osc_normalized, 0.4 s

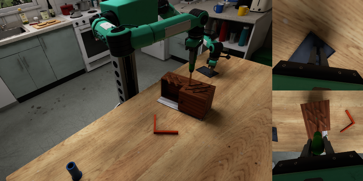R 563 -22 1092, 0 0 -100, 20 -98 0, 34. L 481 392 775, 0 0 -100, 33 -95 0, 9. Base. Camera 1002 -740 1544, -63 47 -61, 65 75 -10

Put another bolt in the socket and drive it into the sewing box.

[0.000, 0.003, -0.025, 0.000, 0.000, 0.000, 0.99, 0.000, 0.001, -0.010, -0.002, 0.000, -0.001, 0.85, 0.000, 0.000, 0.000]
